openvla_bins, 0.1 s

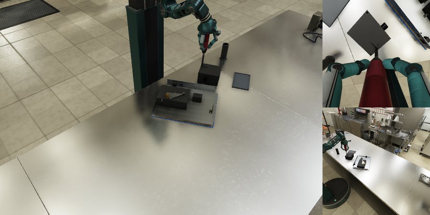R 240 -339 1394, 1 72 70, -100 -1 2, 28, tips 0 -23 151, 20 11 151, -19 11 151. Base. Camera 932, 0 -72 -69

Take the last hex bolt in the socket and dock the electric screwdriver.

128 126 126 128 128 128 24 128 128 128 128 128 128 128 128 128 128 128 128
